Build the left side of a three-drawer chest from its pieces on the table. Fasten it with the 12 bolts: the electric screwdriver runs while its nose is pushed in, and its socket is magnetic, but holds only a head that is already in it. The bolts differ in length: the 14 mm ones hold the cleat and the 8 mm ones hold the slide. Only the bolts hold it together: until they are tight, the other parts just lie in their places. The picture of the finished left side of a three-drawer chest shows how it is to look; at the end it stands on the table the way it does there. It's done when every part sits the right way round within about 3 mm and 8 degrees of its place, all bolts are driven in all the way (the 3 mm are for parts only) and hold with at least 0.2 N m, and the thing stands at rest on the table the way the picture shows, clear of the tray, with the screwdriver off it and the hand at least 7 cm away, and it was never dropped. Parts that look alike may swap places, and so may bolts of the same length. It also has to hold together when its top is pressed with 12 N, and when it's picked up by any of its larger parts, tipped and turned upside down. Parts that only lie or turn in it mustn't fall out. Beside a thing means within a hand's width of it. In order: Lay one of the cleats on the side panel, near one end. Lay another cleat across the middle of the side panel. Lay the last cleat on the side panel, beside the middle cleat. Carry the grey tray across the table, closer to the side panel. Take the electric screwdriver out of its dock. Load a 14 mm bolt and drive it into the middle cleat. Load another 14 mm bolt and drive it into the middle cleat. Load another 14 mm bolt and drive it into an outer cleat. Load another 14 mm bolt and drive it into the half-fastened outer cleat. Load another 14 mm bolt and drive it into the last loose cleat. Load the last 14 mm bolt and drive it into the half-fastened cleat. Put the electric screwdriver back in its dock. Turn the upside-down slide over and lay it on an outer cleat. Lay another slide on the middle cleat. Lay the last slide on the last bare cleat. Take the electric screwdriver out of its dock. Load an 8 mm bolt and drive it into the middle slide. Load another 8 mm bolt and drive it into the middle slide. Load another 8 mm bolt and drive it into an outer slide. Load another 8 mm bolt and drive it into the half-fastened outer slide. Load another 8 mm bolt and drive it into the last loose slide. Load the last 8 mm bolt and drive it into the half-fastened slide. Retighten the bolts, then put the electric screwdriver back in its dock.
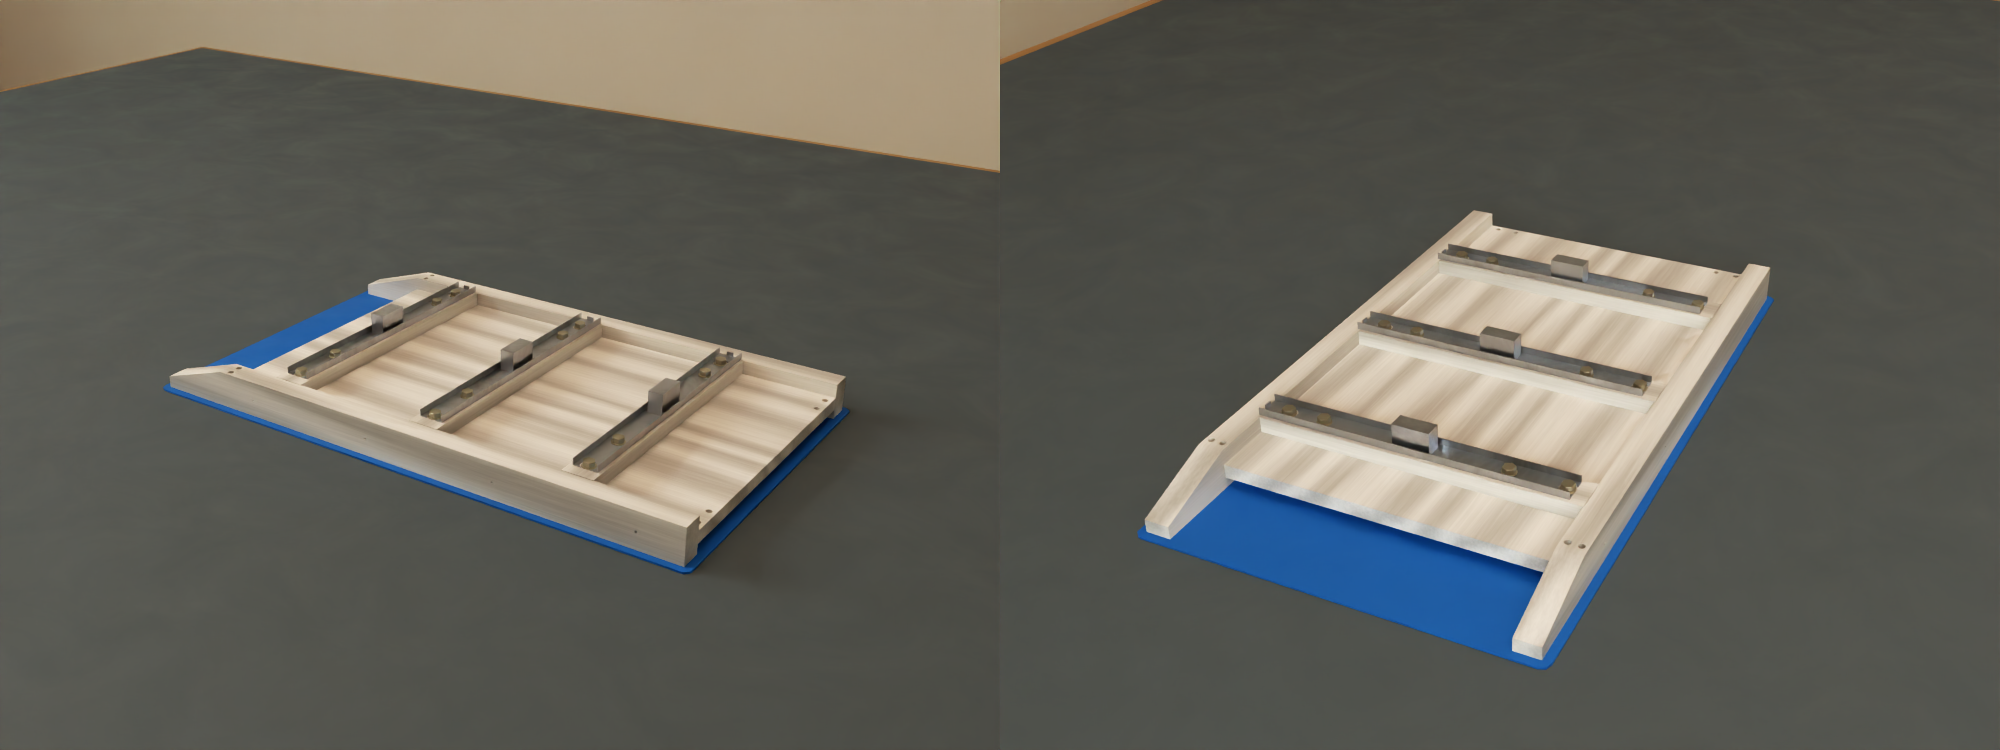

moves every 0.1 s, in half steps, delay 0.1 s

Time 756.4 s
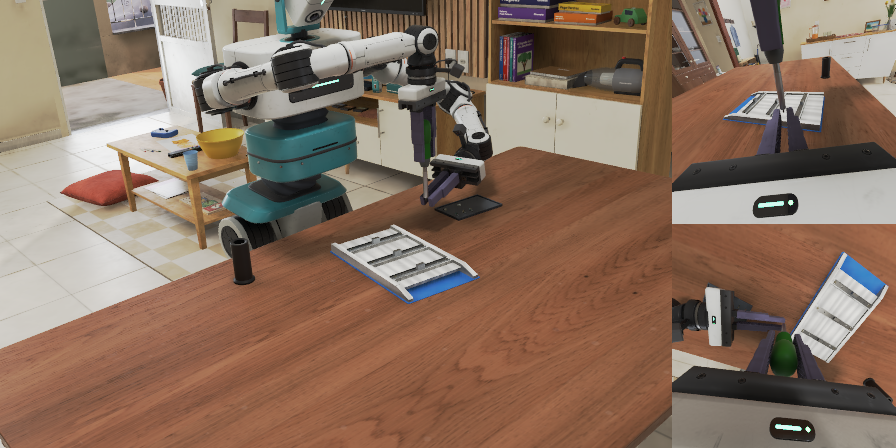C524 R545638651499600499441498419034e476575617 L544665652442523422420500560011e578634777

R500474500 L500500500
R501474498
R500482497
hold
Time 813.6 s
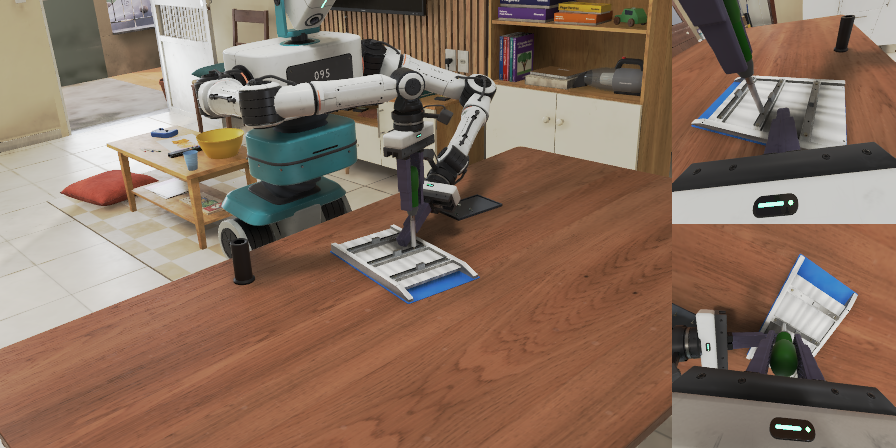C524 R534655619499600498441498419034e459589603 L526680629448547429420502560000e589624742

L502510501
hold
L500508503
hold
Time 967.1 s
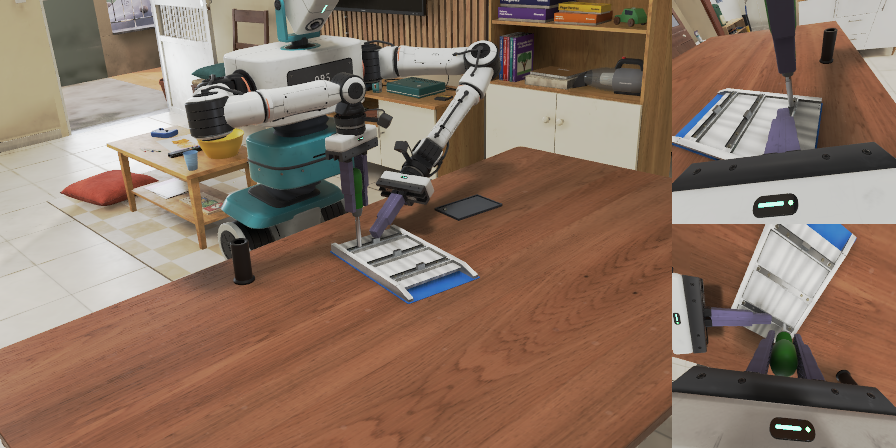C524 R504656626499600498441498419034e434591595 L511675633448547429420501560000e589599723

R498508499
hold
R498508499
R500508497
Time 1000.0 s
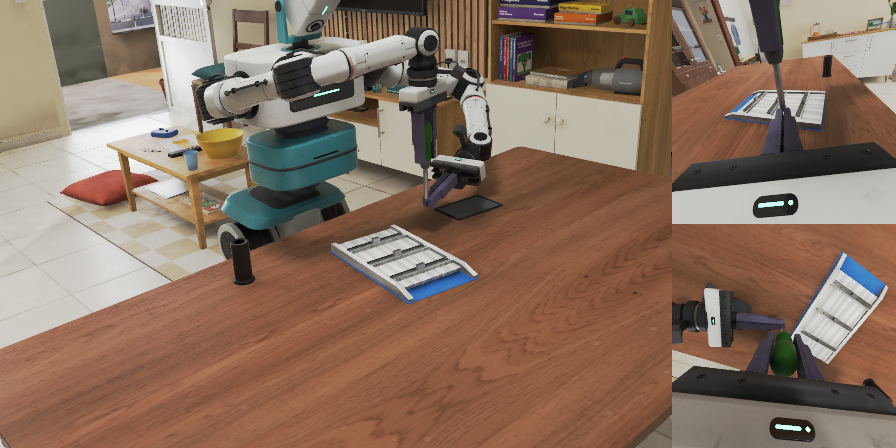C524 R545639650499600499441498419034e476580618 L544665652442524422420500559002e586625774

hold
hold
hold
hold
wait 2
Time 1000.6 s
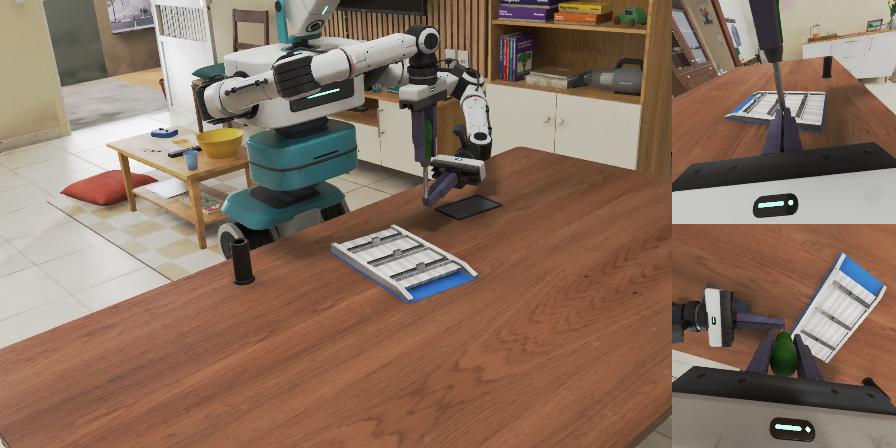C524 R545638650499600498441498419034e477579618 L544665652442524422420500559002e586625774

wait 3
L500500500500500500514
L500500500500500500509
hold
L498498499
hold
hold
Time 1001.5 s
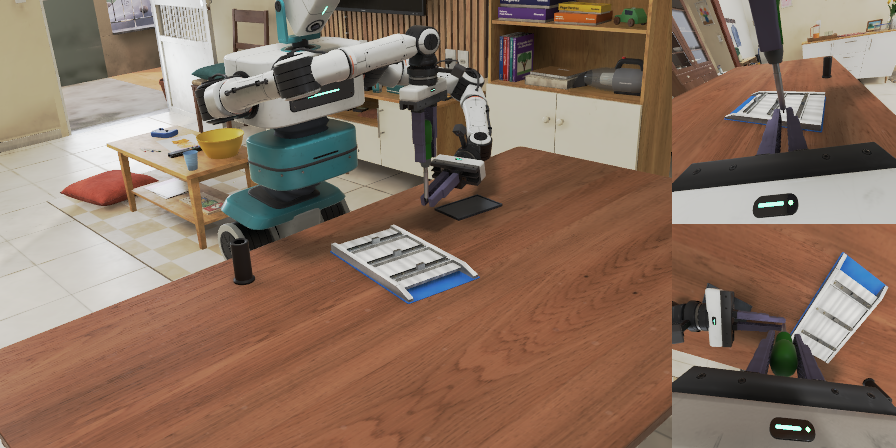C524 R545638650499600499441498419034e477580618 L544665652442524422420500560011e586625774

R500494500
R498486499
R498478499
R500476500
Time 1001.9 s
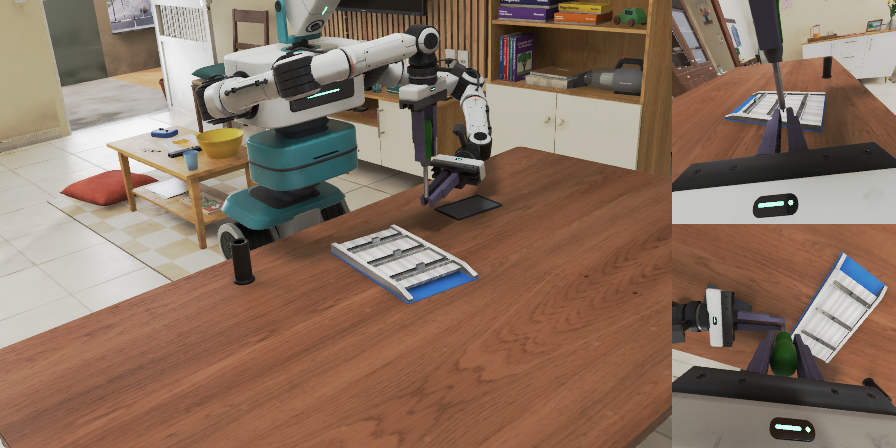C524 R545638650499600499441498419034e476579618 L544665652442524422420500559011e586625774

R499478502
hold
hold
R500498500
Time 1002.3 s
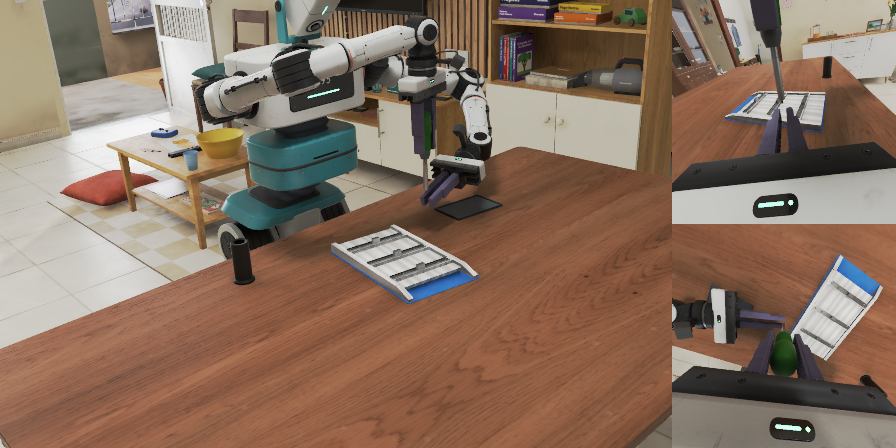C524 R545633650499600499441498419034e476577619 L544665652442524422420500559011e586625774

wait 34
R498498499
R494500498 L505498507
R488504493 L507496511500500500503e494502513
R475510487 L494498495503500497500
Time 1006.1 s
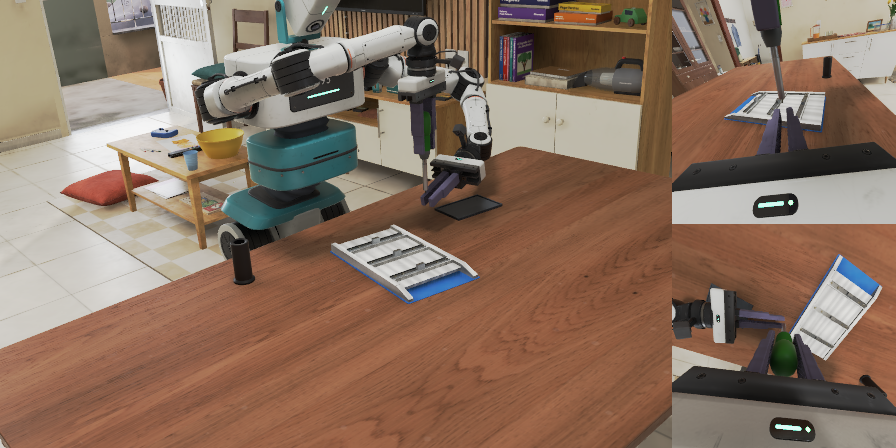C524 R544633650499600499441498419034e476577618 L544665652442524422420500559011e586625775

R461516478 L476502470508500494497e509506471
R447522469 L462504445512500492500
R438526465 L452506432513500490493
R439528467 L448506428515500489500
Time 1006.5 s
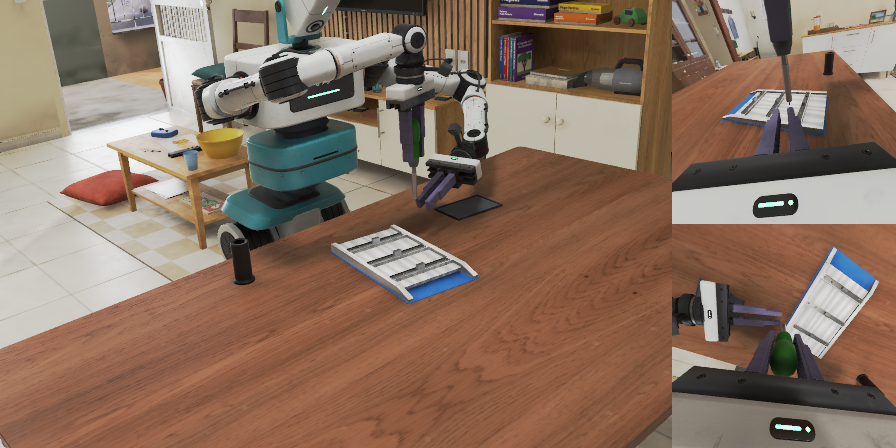C524 R536637645500600498441499419034e468579611 L540665646443530423420501560014e587626769

R443530471e447510467 L446508430515500489492
R458534478 L450506432513498490500
R474536484 L450508438512498492500
R486530491 L461518453509500492500
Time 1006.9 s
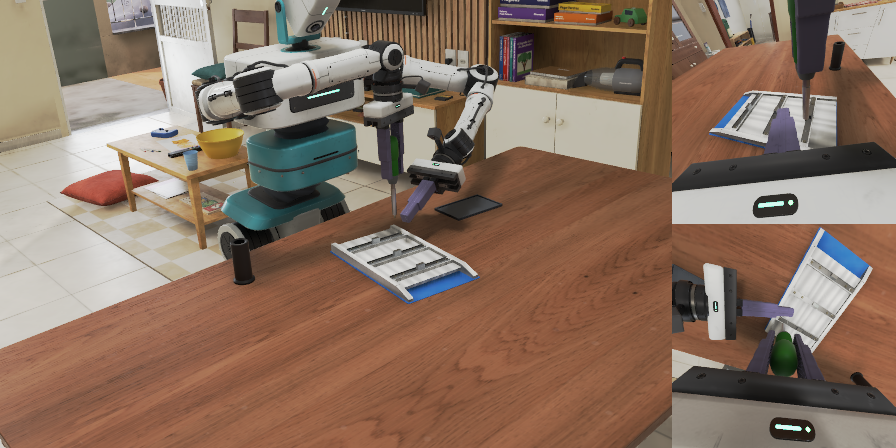C524 R524644639500600499441499419034e457583604 L528666631446542427420501560000e592617745

R497520497 L473528467507500495500
L481536479
L487540487501498498500
R500498500 L492534491
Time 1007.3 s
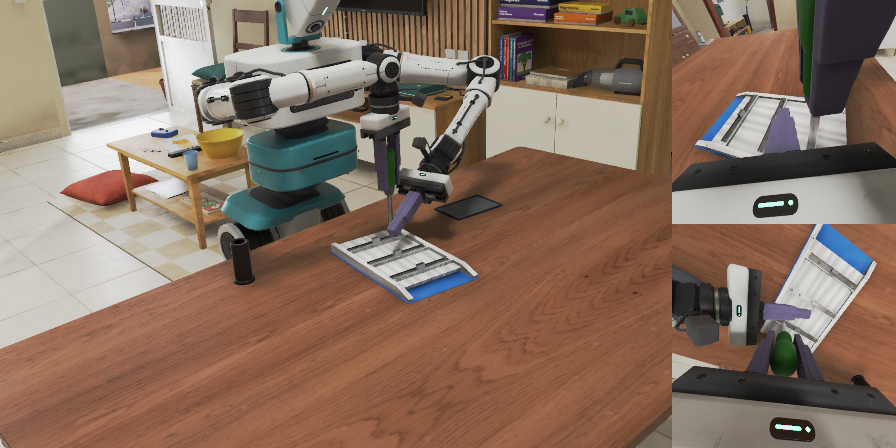C524 R523649638499600499441498419034e456585602 L521672622447547429420501560000e590610729

L495522493
L501512496
L501504498
hold
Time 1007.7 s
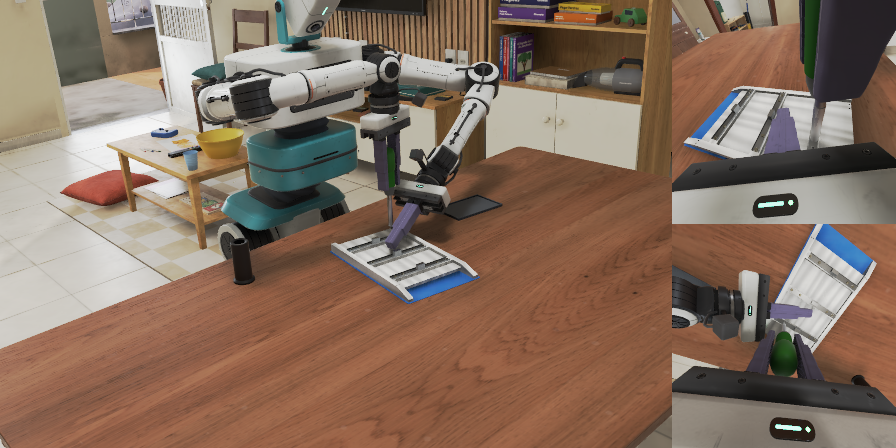C524 R523649638499600499441498419034e456585602 L520677621448547429420501559000e589613726

hold
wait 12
L500502500
L499506502
L499510502
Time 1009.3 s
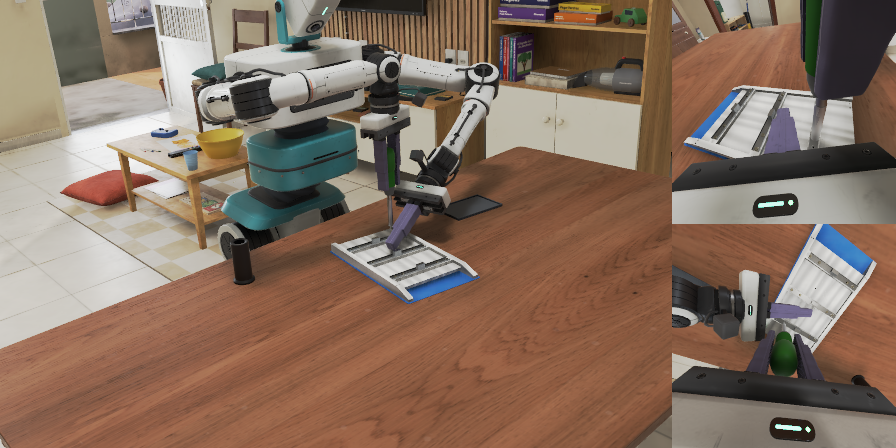C524 R523649638499600499441498419034e456585602 L520678621448548429420501559000e589613726

L500510500
L500506500
L500504500
L500504500
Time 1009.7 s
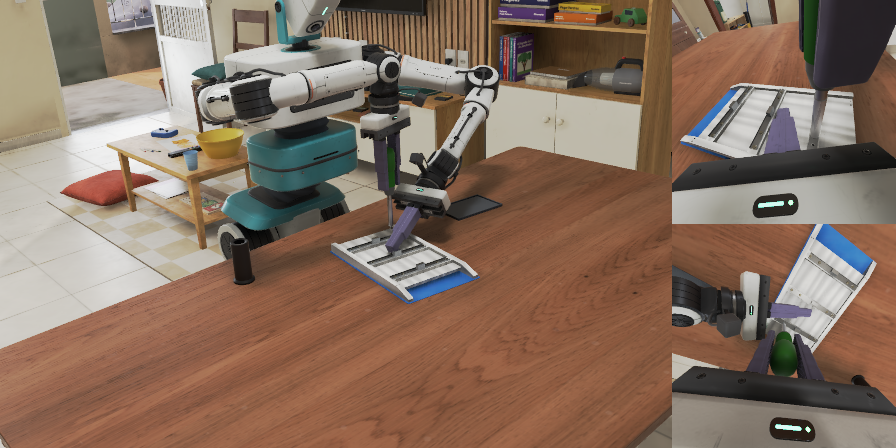C524 R523649638499600499441498419034e456585602 L519680621448548429420501559000e589615726

L500504500
L500506500
L502508501
L500508503
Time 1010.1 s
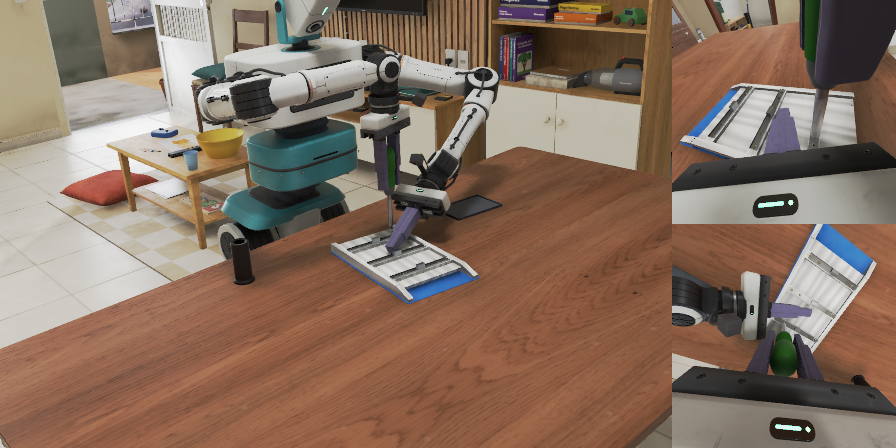C524 R523649638499600499441498419034e456585602 L519680621448547428419502559000e589616727

hold
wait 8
R500504500 L500506503
R500508500
R501514498
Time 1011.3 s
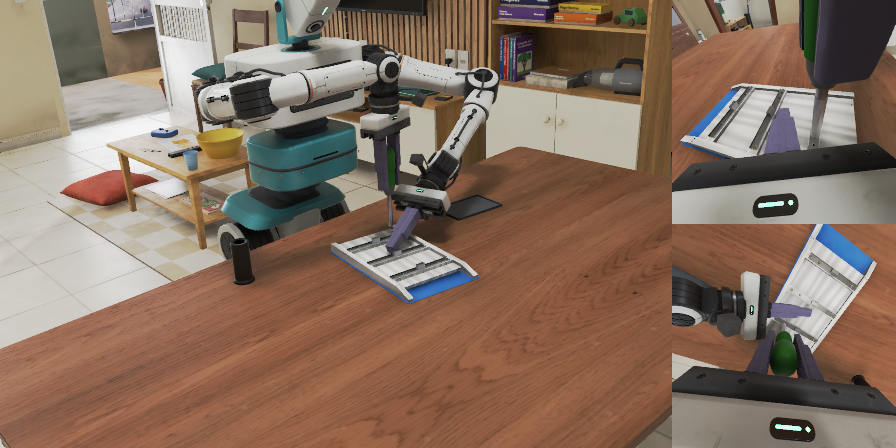C524 R523650638499600499441498419034e456586602 L520680621448547428419502559000e589617727

R501516498
R500514500
R500510500 L499508502
R500508500
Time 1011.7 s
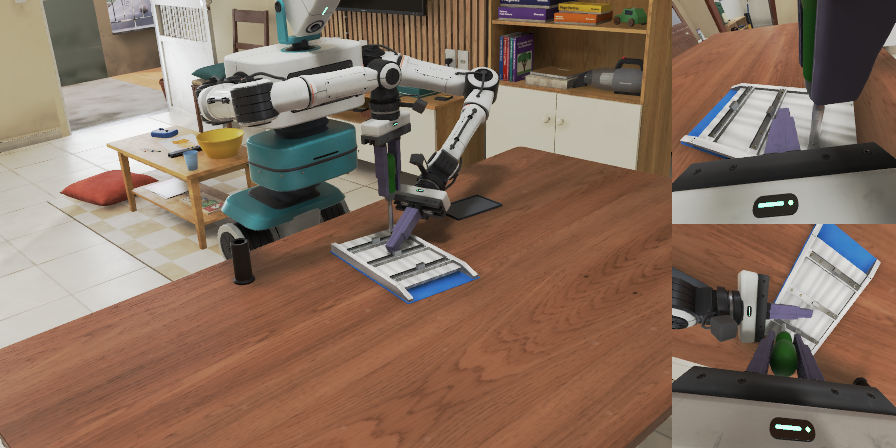C524 R523653638499600499441498419034e456587602 L520680621448547428419502559000e589616727

R500508500
R500506500
R498506499
hold
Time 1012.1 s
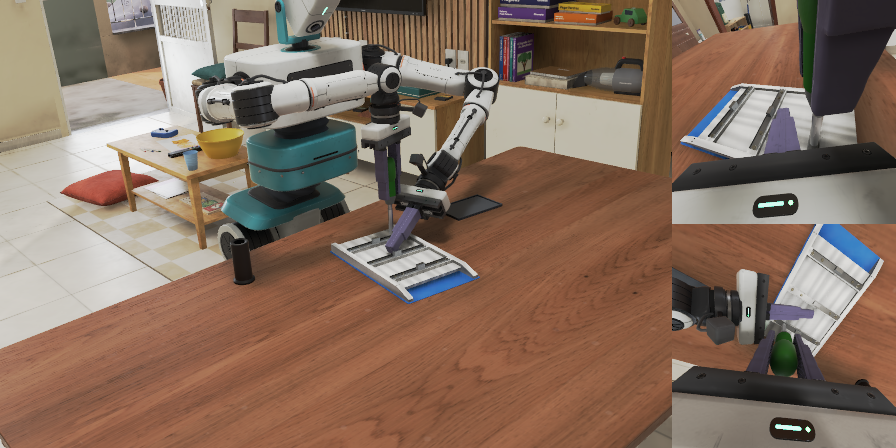C524 R523655638499600499441498419034e456588602 L519680621448547428419502559000e589617727

hold
hold
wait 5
R501502498
R501508498
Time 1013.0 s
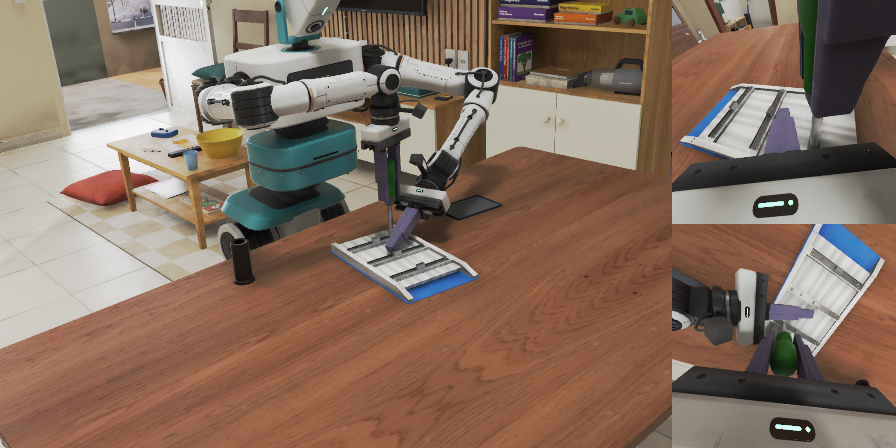C524 R523656638499600499441498419034e456589602 L519680621448547428419502559000e589617727

R500510500
R500512500
hold
R500510503
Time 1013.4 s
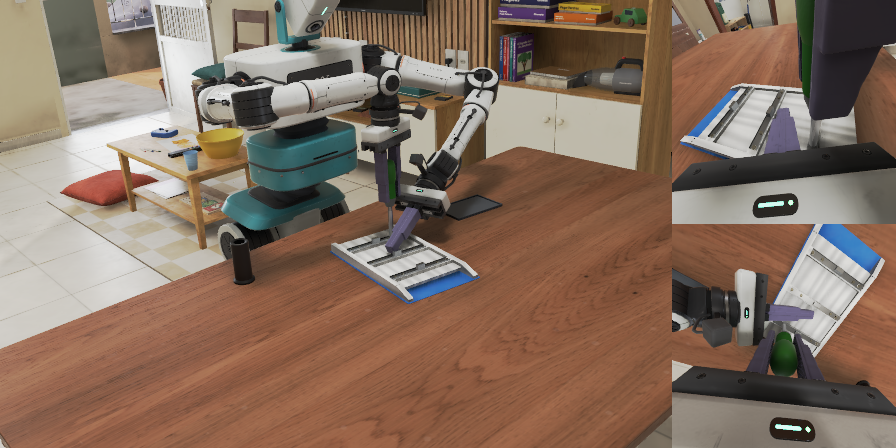C524 R523656638499600498441498419034e456589602 L519680621448547428419502559000e589617727

hold
R497510500
hold
R498510499
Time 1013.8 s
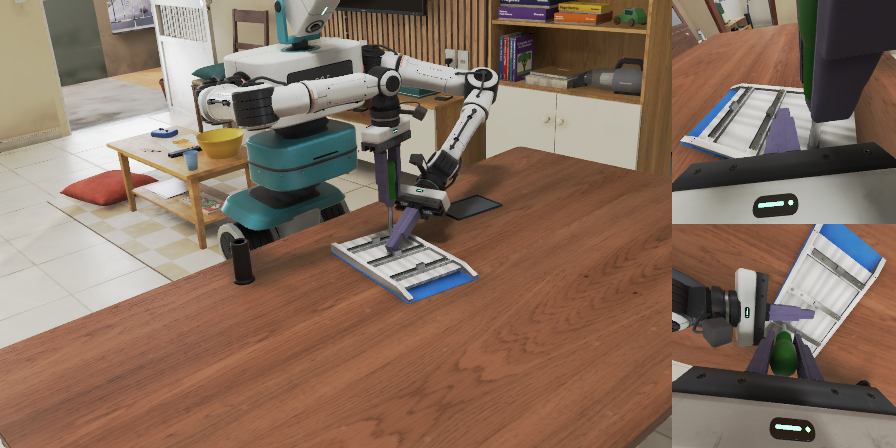C524 R523657638499600498441498419034e456589602 L519680621448547428419502559000e589617727

R500510497
R500510497
R500510497
R501512498
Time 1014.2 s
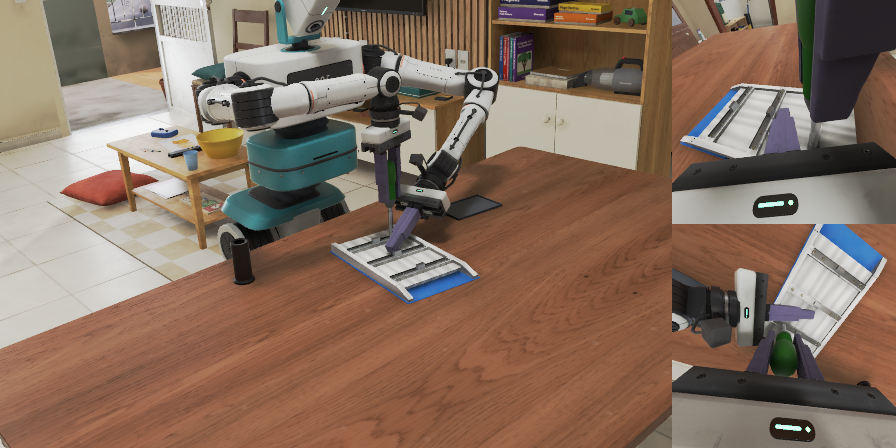C524 R523657638499600499441499419034e456589601 L519680621448547428419502559000e589617727

L502510501
hold
hold
L500508503
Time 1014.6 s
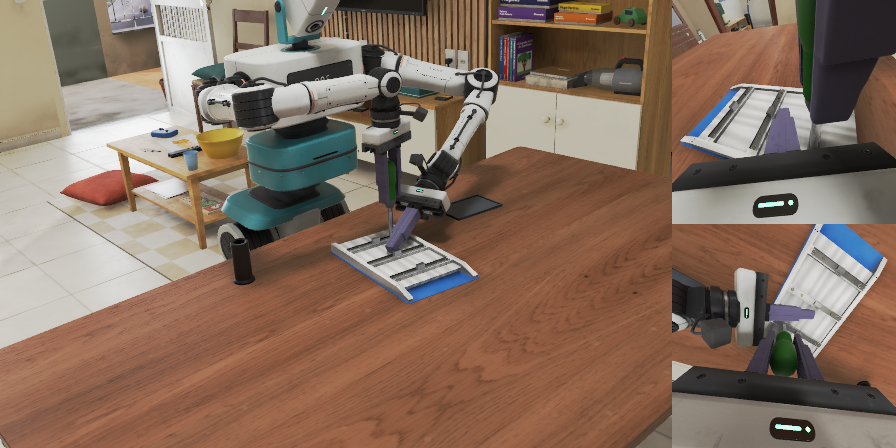C524 R523657638499600499441498419034e456590602 L519680621448547428419502559000e589617727

R498510499 L500510503
hold
hold
R501510498 L500508503
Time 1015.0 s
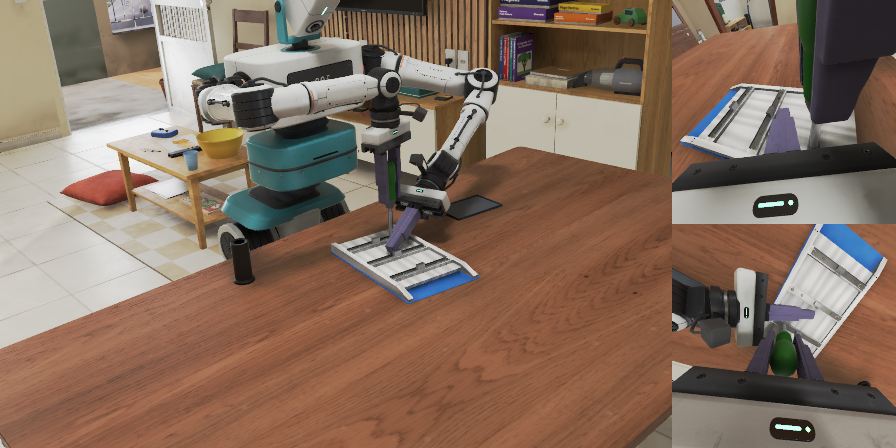C524 R523657638499600499441498419034e456590601 L519680621448547428419502559000e589617727

R501512498
hold
hold
hold
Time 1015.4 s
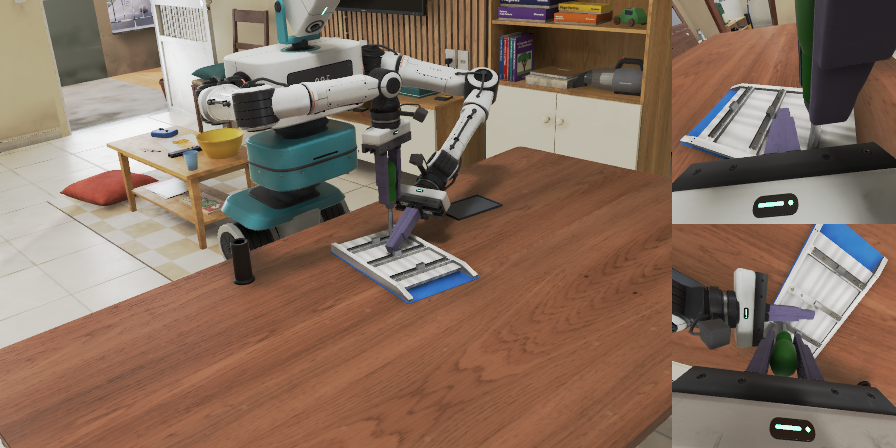C524 R523657638499600499441498419034e456590602 L519680621448547428419502559000e589617727

R498512499
hold
hold
hold
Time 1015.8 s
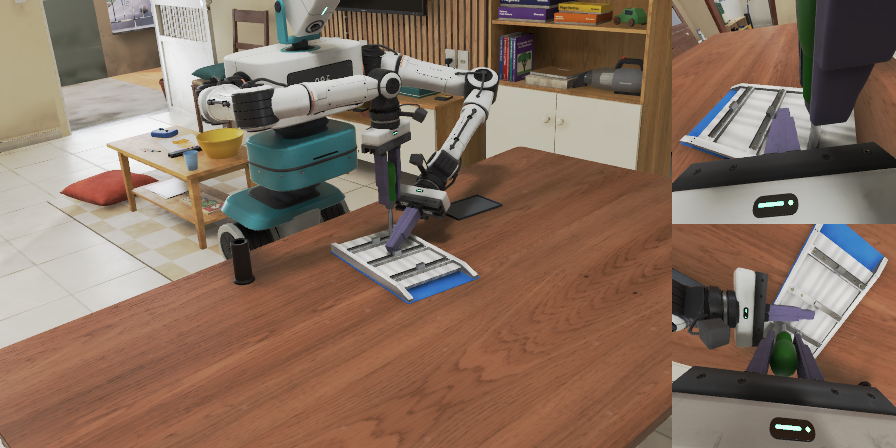C524 R523658638499600499442498419034e456590601 L519680621448547428419502559000e589617727

hold
hold
hold
hold
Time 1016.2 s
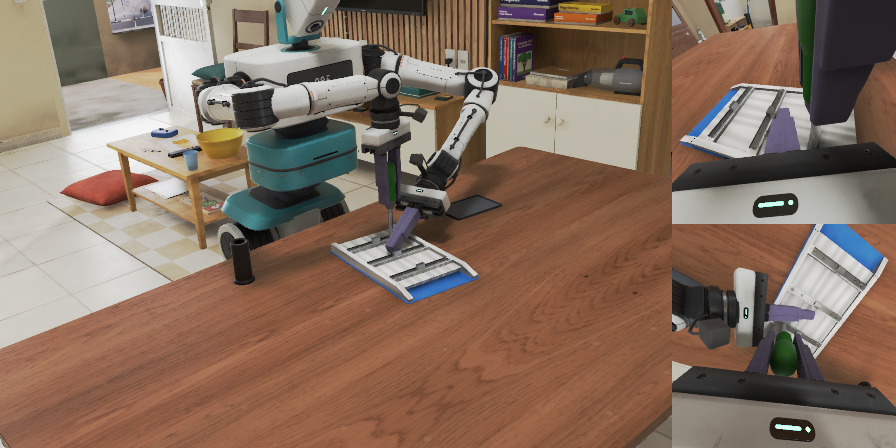C524 R523658638499600499442498419034e456590601 L519680621448547428419502559000e589617727

R501512498
hold
hold
R498512499
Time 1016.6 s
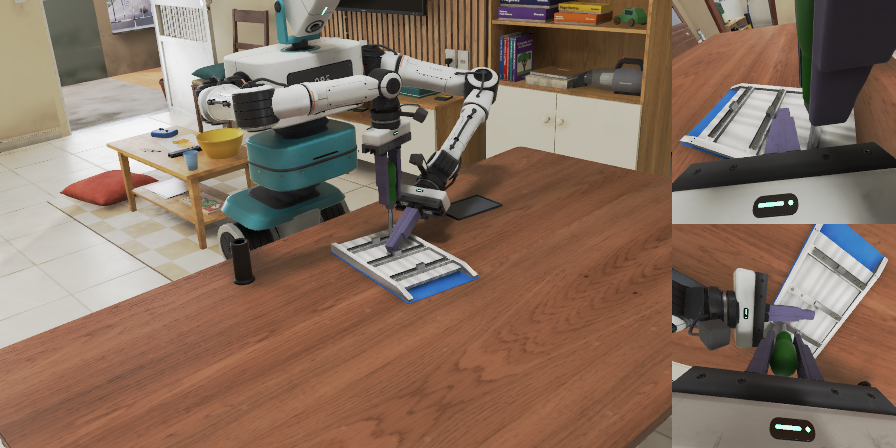C524 R523658638499600499441498419034e456590602 L519680621448547428419502559000e589617727

hold
hold
Re507578495
hold
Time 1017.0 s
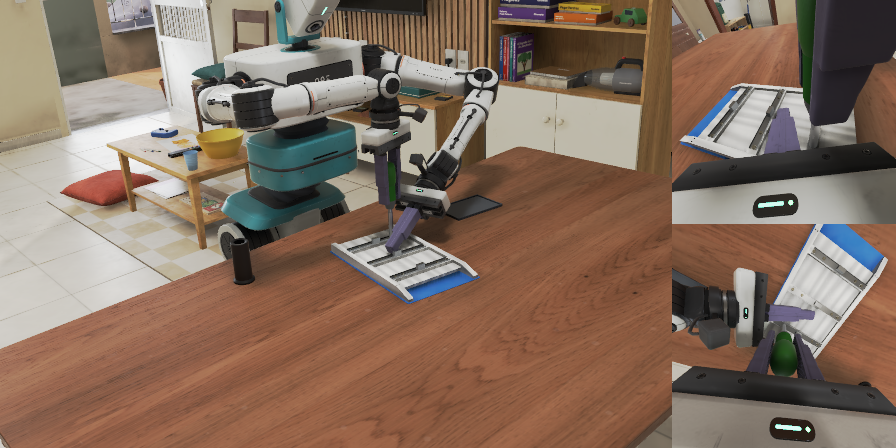C524 R523658638499600499441498419034e456590601 L519680621448547428419502559000e589617727

hold
hold
hold
hold
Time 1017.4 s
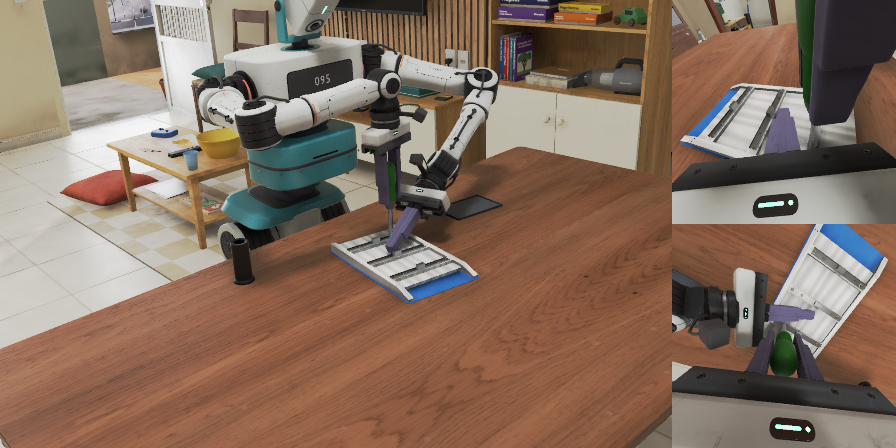C524 R523658638499600499441498419034e457599601 L519680621448547428419502559000e589617727

R500508500
R498502499
R498498499
hold
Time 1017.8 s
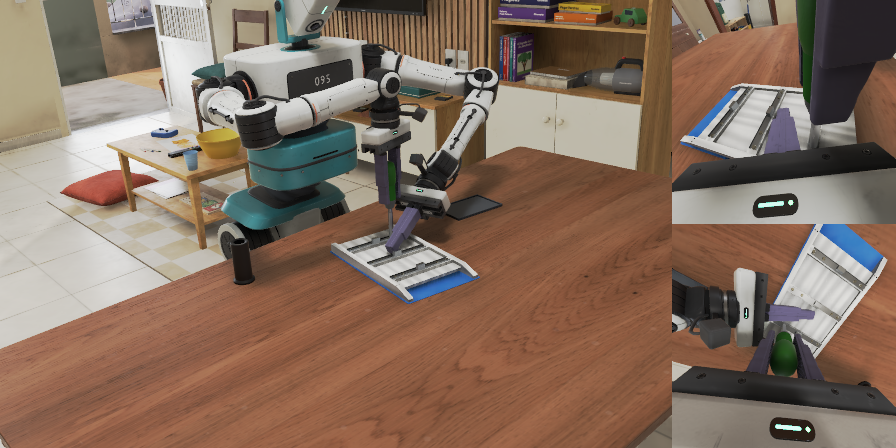C524 R523657638499600499441498419034e457599601 L519680621448547428419502559000e589617727

hold
hold
hold
hold
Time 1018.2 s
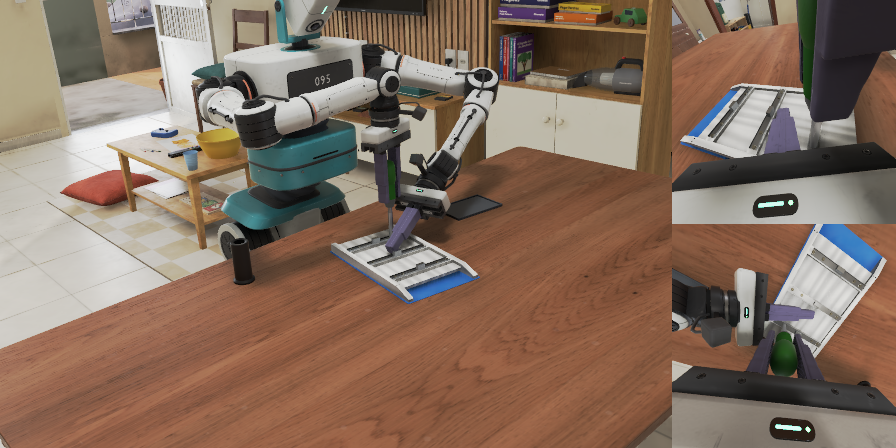C524 R523657638499600499441499419034e457598601 L519680621448547428419502559000e589617727

hold
hold
hold
hold
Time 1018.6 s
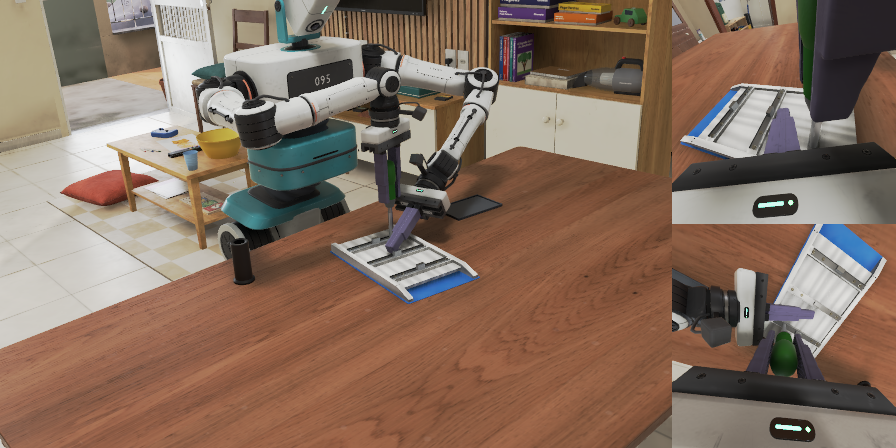C524 R523657638499600499441499419034e457598601 L519680621448547428419502559000e589617727

hold
hold
R500504500
R500500500
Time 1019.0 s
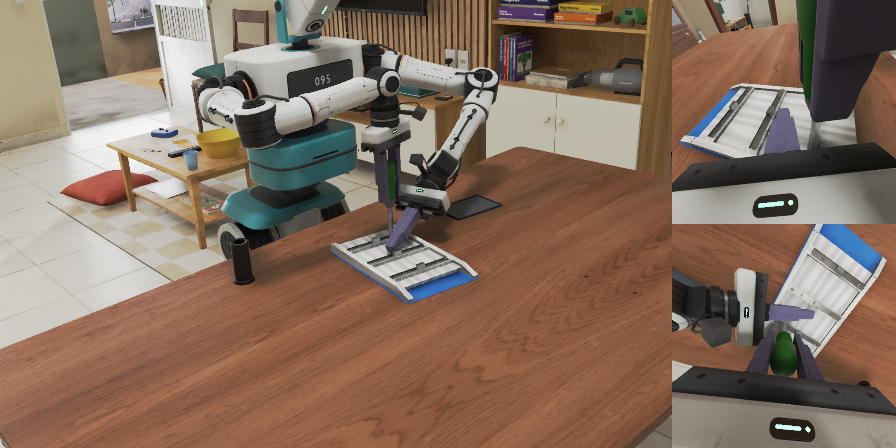C524 R523657638499600499441499419034e457598601 L519680621448547428419502559000e589617727

R500494500
R498484499
R495474496
R479478485 L500506503
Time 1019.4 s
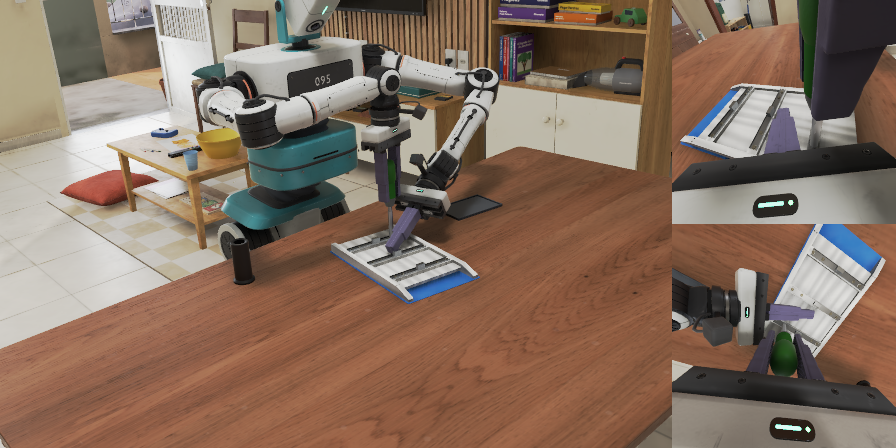C524 R523655638499600499441498419034e457598601 L519680621448547428419502559000e589617727

R459488474
R444492464 L499508502
R434494461
R438498465
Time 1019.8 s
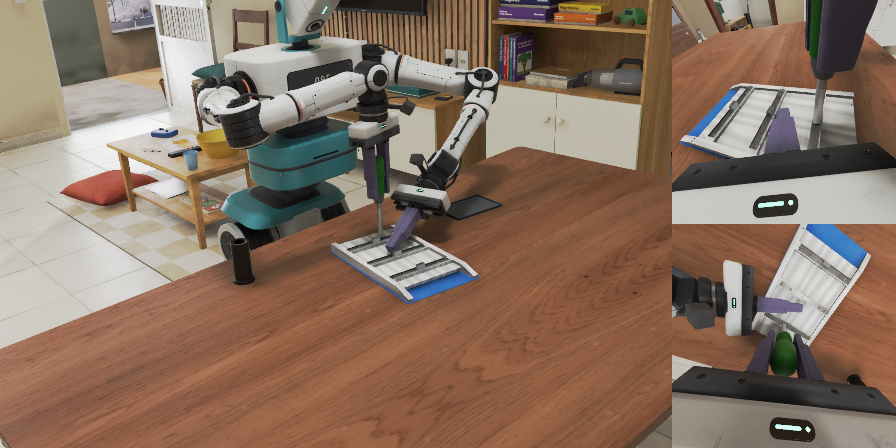C524 R515652633500600499441499419034e448597598 L519680621448547428419502559000e589616727

R452500473
R470510483
R484518492
R495520496 L502506501
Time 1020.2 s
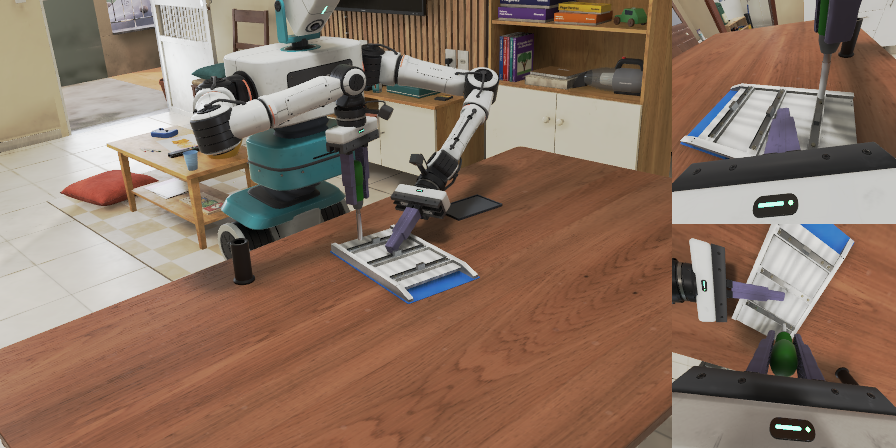C524 R504653627500600499441499419034e436598595 L519680621448547428419502559000e589617727

R501516498
R503512500
R502508501 L500508503
R503508500
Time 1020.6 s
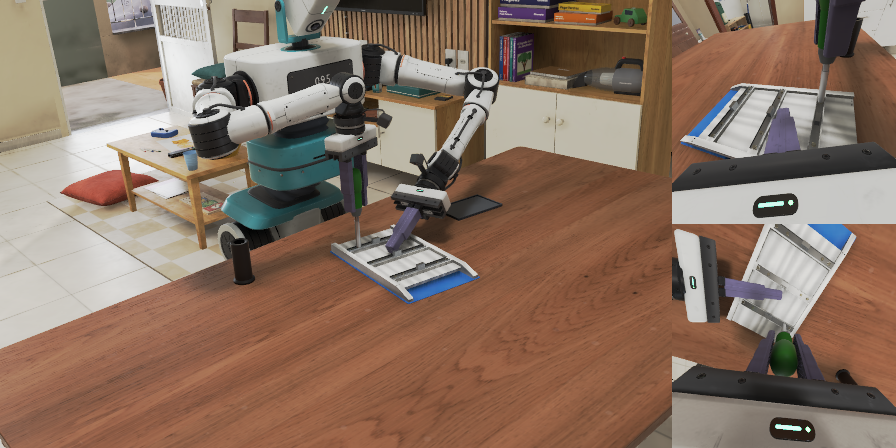C524 R503656626499600499441498419034e435600595 L520680621448547428419502559000e589617727

hold
R503506500
R503506503
R500506503
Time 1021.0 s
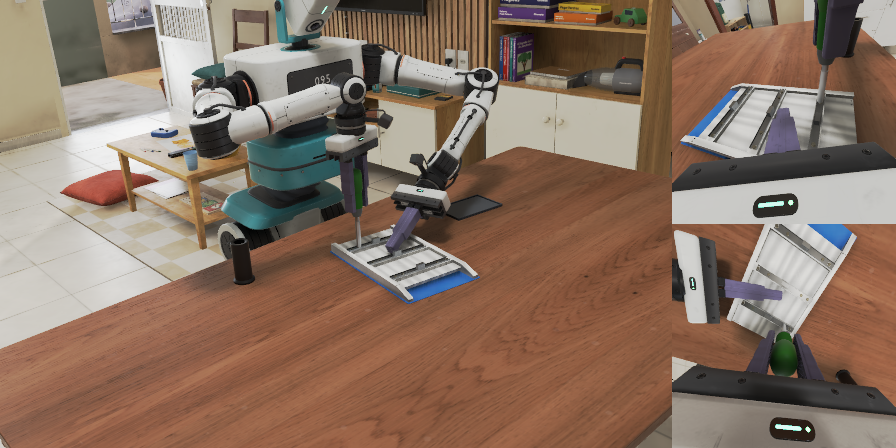C524 R504656626499600499441498419034e435600595 L520680621448547428419502559000e589617727

R499506504
R497506503
R497506500
hold
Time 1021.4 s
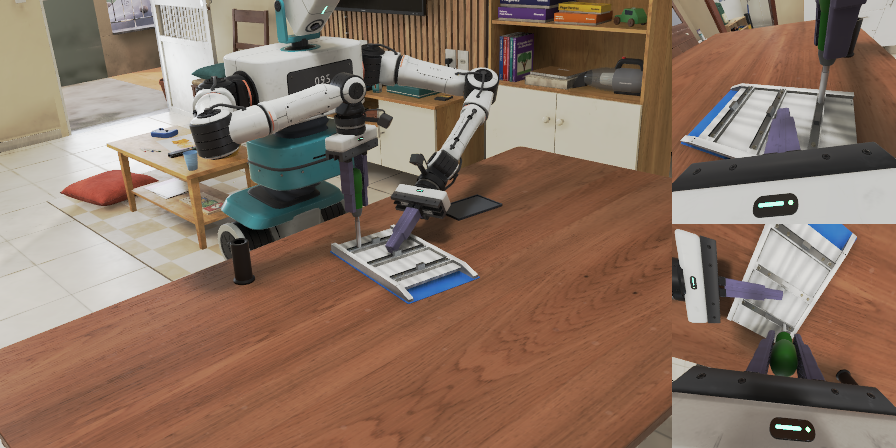C524 R504656627499600498441498419034e436600595 L520680621448547428419502559000e589617727

R497506497
hold
R498506496
R501508496
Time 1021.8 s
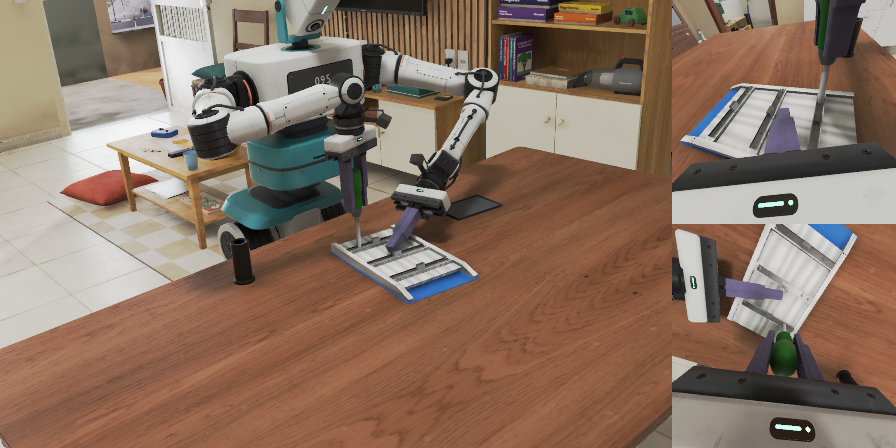C524 R503656627500600499442499419034e435600594 L520680621448547428419502559000e589617727

R501508498
R500508500
R500510500
R500514500
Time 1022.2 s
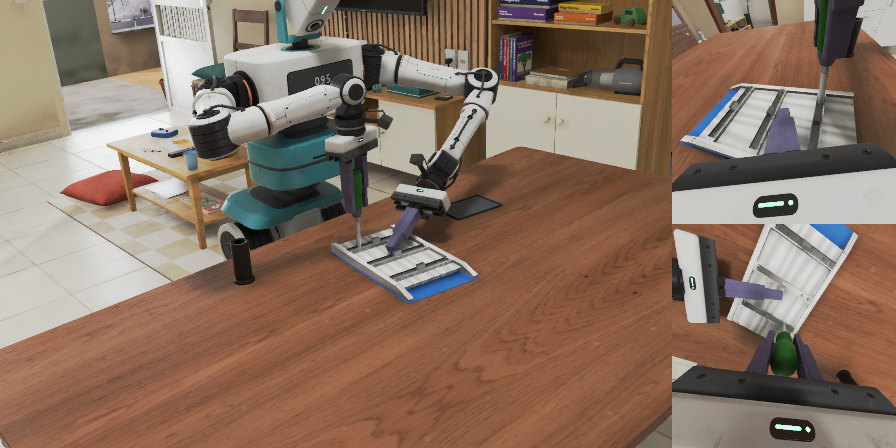C524 R504657626499600499441499419034e435600595 L520680621448547428419502559000e589617727

R500516500
hold
hold
hold
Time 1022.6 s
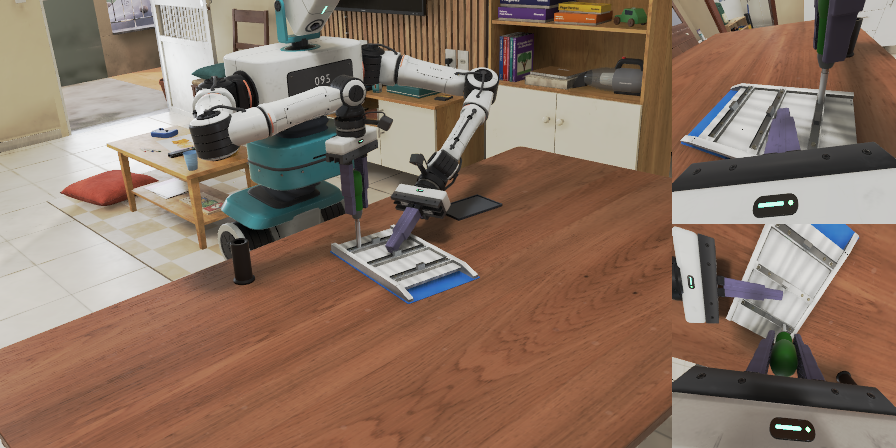C524 R504658627499600499442498419034e435601595 L520680621448547428419502559000e589617727

hold
R498506499
R498502499
R498502499
